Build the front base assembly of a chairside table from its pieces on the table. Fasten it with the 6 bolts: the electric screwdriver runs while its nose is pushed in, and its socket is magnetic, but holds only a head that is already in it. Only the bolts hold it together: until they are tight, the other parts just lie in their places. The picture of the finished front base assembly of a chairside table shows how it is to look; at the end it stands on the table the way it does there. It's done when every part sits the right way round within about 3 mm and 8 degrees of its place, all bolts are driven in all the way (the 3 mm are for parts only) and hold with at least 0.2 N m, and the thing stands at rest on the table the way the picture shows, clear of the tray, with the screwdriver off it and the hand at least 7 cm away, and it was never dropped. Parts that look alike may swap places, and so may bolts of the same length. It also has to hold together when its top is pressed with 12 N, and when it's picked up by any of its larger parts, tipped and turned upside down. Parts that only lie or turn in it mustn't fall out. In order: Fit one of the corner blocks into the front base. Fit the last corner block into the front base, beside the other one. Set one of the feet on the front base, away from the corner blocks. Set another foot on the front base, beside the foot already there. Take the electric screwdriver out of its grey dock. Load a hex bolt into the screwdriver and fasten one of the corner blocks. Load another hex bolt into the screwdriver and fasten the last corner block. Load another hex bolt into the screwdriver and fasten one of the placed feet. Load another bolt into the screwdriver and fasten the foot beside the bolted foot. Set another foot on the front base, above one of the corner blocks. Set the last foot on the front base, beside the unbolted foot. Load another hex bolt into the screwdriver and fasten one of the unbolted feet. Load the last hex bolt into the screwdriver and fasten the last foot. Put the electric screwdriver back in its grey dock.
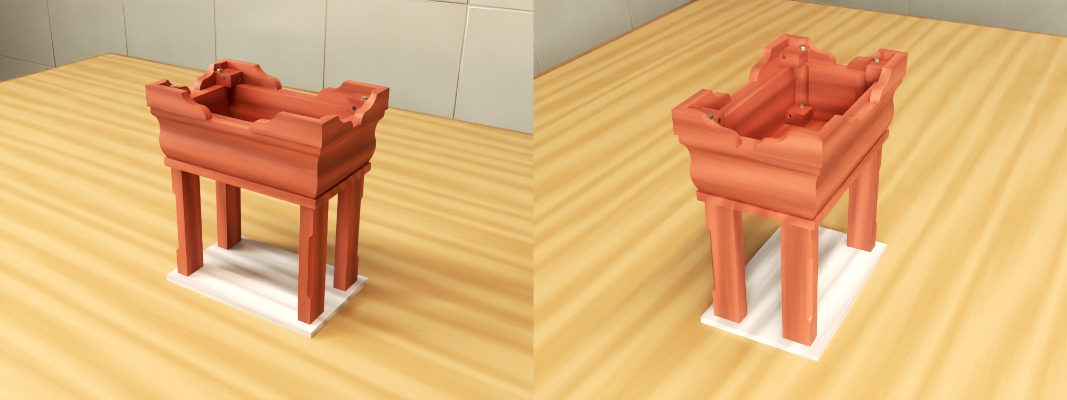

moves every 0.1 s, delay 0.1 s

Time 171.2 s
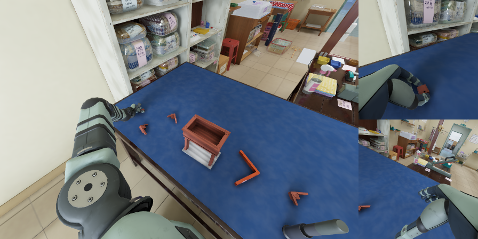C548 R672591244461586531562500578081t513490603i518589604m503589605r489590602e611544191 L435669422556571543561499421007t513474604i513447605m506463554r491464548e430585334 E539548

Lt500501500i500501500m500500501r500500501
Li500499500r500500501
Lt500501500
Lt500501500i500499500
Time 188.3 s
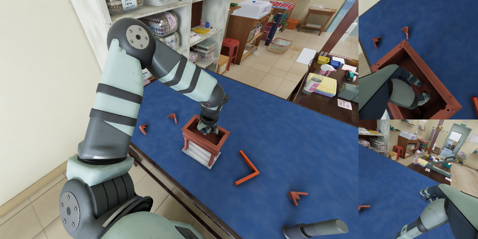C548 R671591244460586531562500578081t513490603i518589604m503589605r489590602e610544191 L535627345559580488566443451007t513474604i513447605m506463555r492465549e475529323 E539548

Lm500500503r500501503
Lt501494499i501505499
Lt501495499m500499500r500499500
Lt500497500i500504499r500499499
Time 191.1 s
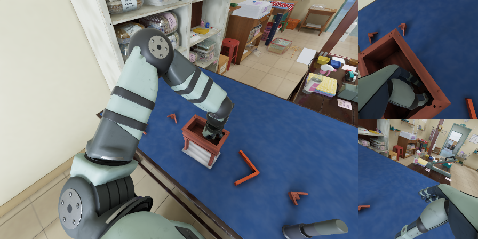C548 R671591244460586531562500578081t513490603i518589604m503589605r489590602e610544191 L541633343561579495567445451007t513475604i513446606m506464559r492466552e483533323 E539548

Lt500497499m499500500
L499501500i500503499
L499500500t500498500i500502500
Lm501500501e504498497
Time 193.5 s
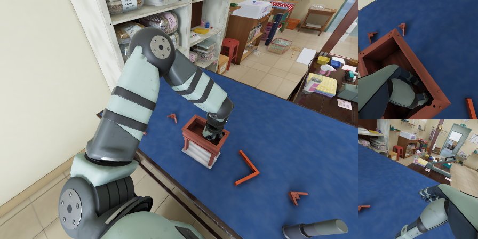C548 R671591244460586531562500578081t513490603i518589604m503589605r489590602e610544191 L542634343561579495567445451007t512474605i513446605m505463559r492465552e484532323 E539548

Lt500497499i500503499
Lt500498499i500502499m500500501
Li500502500
Lr500501501
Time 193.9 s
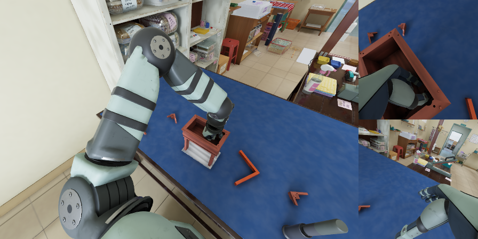C548 R671591244460586531562500578081t513490603i518589604m503589605r489590602e610544191 L542634343561579495567445451007t513474604i513446605m505463558r492465552e484532323 E539548

Lt500495499i500505499
Lt501493498i501506498m500500499r500500499
Lt501494499m500500498r500500498
Lt500496499i500504499
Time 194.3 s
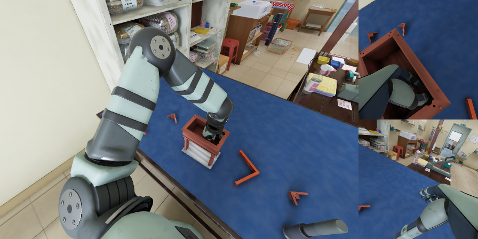C548 R671591244460586531562500578081t513490603i518589604m503589605r489590602e610544191 L542634343561579495567445451006t513474604i513447605m506463558r492466552e484532323 E539548

Lt500494499i500506499r500499499
Li501506499m500500499r500499499
Lm500500499r500499499
Lt500496499i500504499
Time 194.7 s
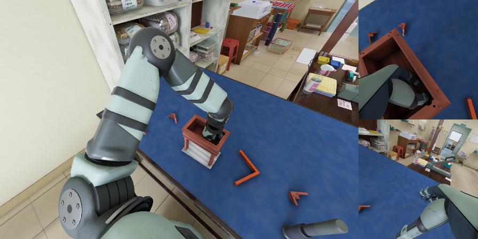C548 R671591244460586531562500578081t513490603i518589604m503589605r489590602e610544191 L542634343561579495567445451007t513474605i513447605m506463557r492465550e484532323 E539548

Lt500497499i500503499
Li500502499m500500501r500501501
Lt500498499m500500502r500501502
Li500501500m500500503
Li500502500r500500502
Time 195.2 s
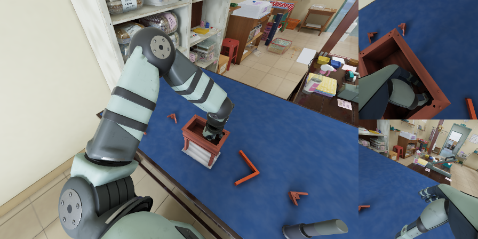C548 R671591244460586531562500578081t513490603i518589604m503589605r489590602e610544191 L542634343561579495567445451007t512474604i513446605m506463558r492466551e484532323 E539548

Lt500493499i501507499r500500501
Li501508498m500500498r500499498
Li501506498r500500498
Lt501495499i501504499m500500497r500500498
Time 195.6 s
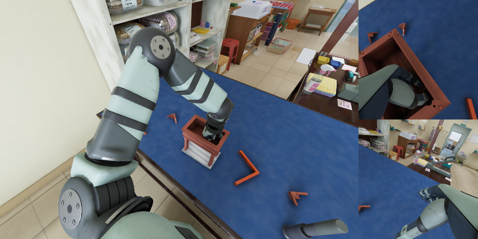C548 R671591244460586531562500578081t513490603i518589604m503589605r489590602e610544191 L542634343561579495567445451006t512474605i513447605m506463558r492465551e484532323 E539548

Lt501496499m500500499
Lt501497499i501503499
Li500502499m500500501r500500501
Lt500498499m500500502r500500502
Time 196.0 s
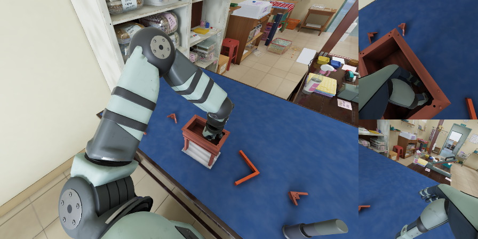C548 R671591244460586531562500578081t513490603i518589604m503589605r489590602e610544191 L542634343561579495567445451007t512474605i513446605m506463556r492465550e484532323 E539548

Li500502500m500500502
Lt500496499i500504499
L499500500499499497500t501492498i501508498m499500500r500500499
L498500500499498495500m500500498r500500498
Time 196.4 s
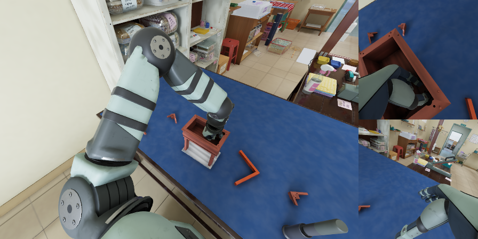C548 R671591244460586531562500578081t513490603i518589604m503589605r489590602e610544191 L542634343561579495567445451007t512474604i513446605m506463558r492465552e484532323 E539548

L497500500497499493500t501494499i501506499
L497499501494500491500t501495499i501505499m500500498
L497498501493500491500t500498499i500502499m499500500
L498498500493500491500t500500499i500500499m500500502r500500501
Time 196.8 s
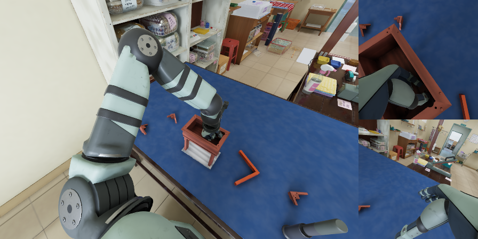C548 R671591244460586531562500578081t513490603i518589604m503589605r489590602e610544191 L541633344570571491561434456007t513474604i513447605m506463556r492465550e477534326 E539548

L499498500495500493500t500501500i500499500m500500502
L498499500496500495500m500500501
Lt500501500i500499500
hold
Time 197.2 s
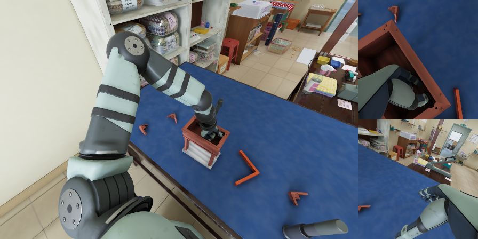C548 R671591244460586531562500578081t513490603i518589604m503589605r489590602e610544191 L542633343577563486554426461009t512476604i513445605m505463558r492465551e470536329 E539548

L499499499
hold
L497497500i500501500
L495494501
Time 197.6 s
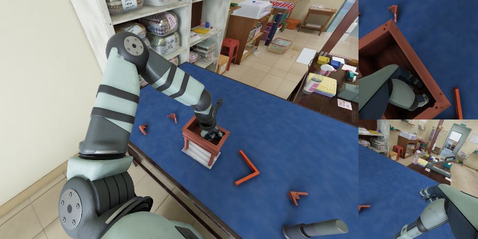C548 R671591244460586531562500578081t513490603i518589604m503589605r489590602e610544191 L542632343576563486554426461009t512476604i513444605m505463558r492465551e469536329 E539548

L491490502t500501500i499500500m500500502r500500502
L488487503i500499500m500500503r500501503
L487487503m500500503r500501503
L488489502r500500502
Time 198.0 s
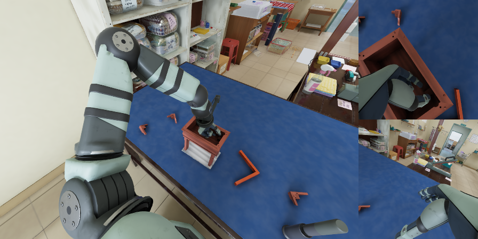C548 R671591244460586531562500578081t513490603i518589604m503589605r489590602e610544191 L538628344577563486554426461010t512476604i513444605m505463560r492466553e465534328 E539548

L492493502m500500502
L496497501r500500501
hold
hold
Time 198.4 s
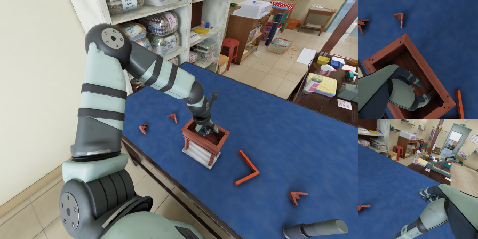C548 R671591244460586531562500578081t513490603i518589604m503589605r489590602e610544191 L536626345576563486554426461010t512477604i513444605m505463562r492466555e461533327 E539548

Le506494495
hold
hold
hold
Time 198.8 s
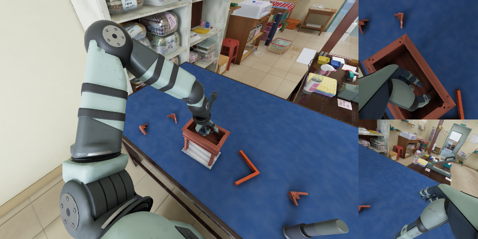C548 R671591244460586531562500578081t513490603i518589604m503589605r489590602e610544191 L535625345576563486554426461010t512477604i513444605m505463562r492466555e463531326 E539548

hold
hold
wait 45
L499500500502502500500t500497500i500503500
L499500500504503502500
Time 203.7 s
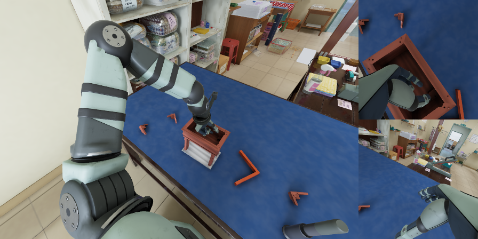C548 R671591244460586531562500578081t513490603i518589604m503589605r489590602e610544191 L536625345576563486554426460010t512476604i513444605m505463562r492466555e463531326 E539548

L500500499507505504500t500497500i500504500
L501501498510507504500t500497500i500504500
L501502497512509505500i500504500
L500502498513510506500t500497500i500504500
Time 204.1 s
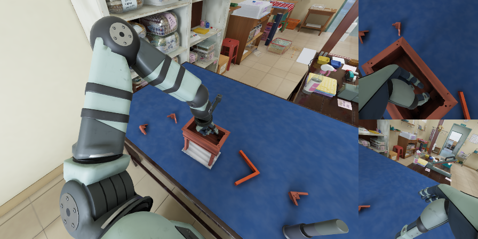C548 R671591244460586531562500578081t513490603i518589604m503589605r489590602e610544191 L536626344571569487554435447004t512473604i513449605m505463562r492466555e467529324 E539548

L501502498513510506500t500497500
L501503498513509506500t500497500i500502500
L501503497513509506500t501497499i501504499m500500499
L501502497512508505500t501491497i502511496m500500497r500500498
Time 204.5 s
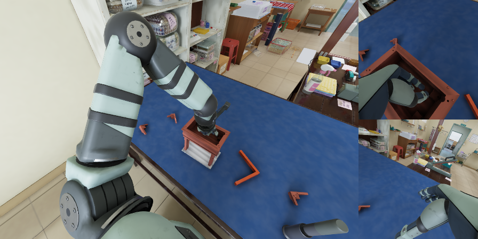C548 R671591244460586531562500578081t513490603i518589604m503589605r489590602e610544191 L537628344562578492550452428000t513469604i513452605m505463562r492466555e476526320 E539548

L500502497510508505500t502484494i503517493
L500502497509507505500t502485494i503515493m500500497r500500497
L500502498509507504500m500500497
L500502498509507504500t502487495r500500498
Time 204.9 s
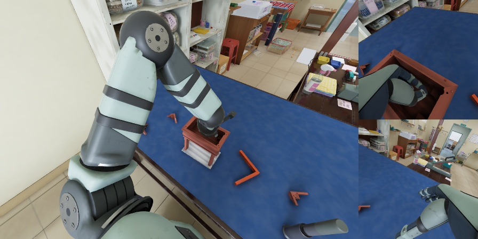C548 R671591244460586531562500578081t513490603i518589604m503589605r489590602e610544191 L537629343555583498544468416000t513465603i514458604m505463559r492466553e484525316 E539548

L500502498508506504500t501488495i502511495m500500497r500500498
L500501498507505503500t500503502i499495502m500500505r500500504
L500501498507504502500
L500501498506504502500m500500505
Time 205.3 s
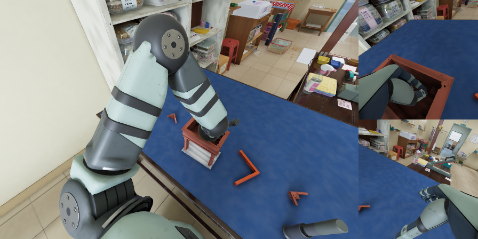C548 R671591244460586531562500578081t513490603i518589604m503589605r489590602e610544191 L537630343551586503537481409000t512467604i514456605m505463559r492467553e490525313 E539548

L500501498505504502500
L500502499504503502500i500499500
L501505498503502501500
L502507497
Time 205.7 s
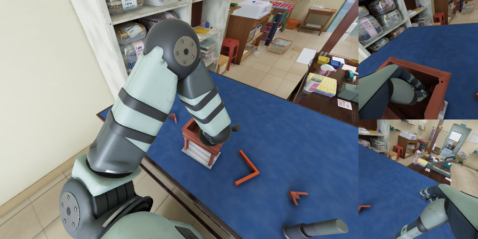C548 R671591244460586531562500578081t513490603i518589604m503589605r489590602e610544191 L538631342548588506533489406000t513468605i514453605m505463562r492466556e495526310 E539548

L502507497
L502505498500500500500
hold
hold
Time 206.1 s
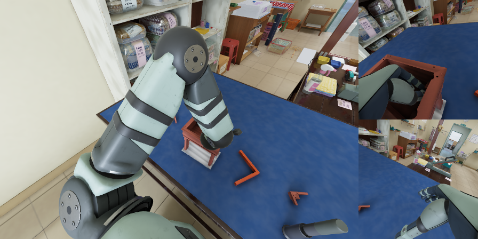C548 R671591244460586531562500578081t513490603i518589604m503589605r489590602e610544191 L539634341548588507532490406000t513468605i514453605m505463562r492466556e498529310 E539548

L498500500
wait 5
L499500501
hold
L499499501
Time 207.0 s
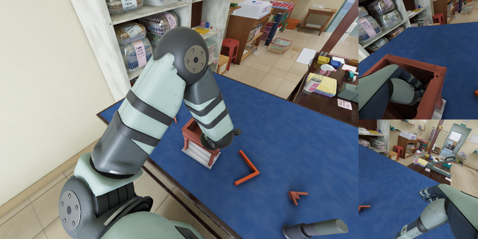C548 R671591244460586531562500578081t513490603i518589604m503589605r489590602e610544191 L539634341548588507532490406000t513468605i514453605m505463562r492466556e499529310 E539548

L499499501
hold
L499500500
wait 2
L499500501
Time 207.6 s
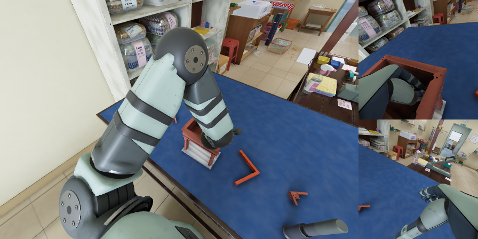C548 R671591244460586531562500578081t513490603i518589604m503589605r489590602e610544191 L540634342548588507533490406000t513468605i514453605m505463562r492466556e499529310 E539548

hold
L499499500
L500499500
hold
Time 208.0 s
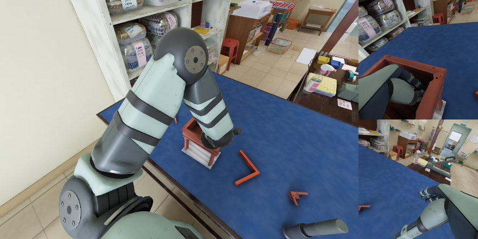C548 R671591244460586531562500578081t513490603i518589604m503589605r489590602e610544191 L540634342548588507532490406000t513468605i514453605m505463562r492466556e499529311 E539548

hold
hold
Lt500500499
hold
hold
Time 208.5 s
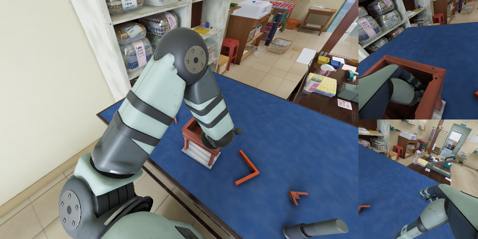C548 R671591244460586531562500578081t513490603i518589604m503589605r489590602e610544191 L540634342548588507532490406000t512468604i514453605m505463562r492466556e499529311 E539548

Lt501500500
hold
L498499500
L496497499
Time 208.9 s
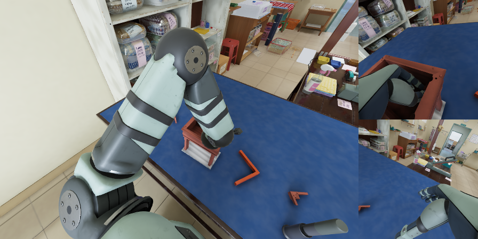C548 R671591244460586531562500578081t513490603i518589604m503589605r489590602e610544191 L540634342548588507532490406000t513469604i514453605m505463562r492466556e499529311 E539548

L494493499
L493490501499499499500
L493491502497497499500
L495494502494496498500
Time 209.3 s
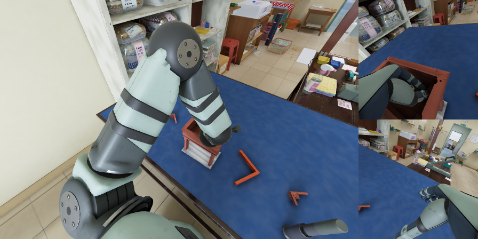C548 R671591244460586531562500578081t513490603i518589604m503589605r489590602e610544192 L538631342548587506534488407000t513469604i514453605m505463562r492466556e496527310 E539548

L497497502492494496500
L497498503491493495500
L497497503489492495500
L496496502488491494500
